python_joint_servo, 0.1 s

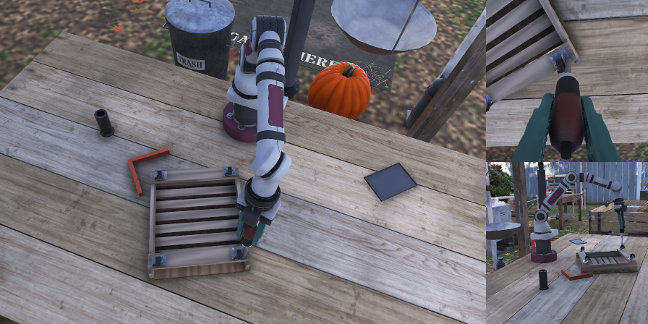R joints -20 35 75 -26 72 12, 483 155 212, 18 -3 -98, 16 99 0, 30. Camera 806 200 986, -54 -13 -83, -33 94 7
arm.servo_j([-0.354, 0.611, 1.309, -0.457, 1.260, 0.204])
arm.gripper.move(0.030)

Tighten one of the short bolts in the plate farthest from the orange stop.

arm.servo_j([-0.354, 0.612, 1.319, -0.453, 1.246, 0.210])
arm.gripper.move(0.000)
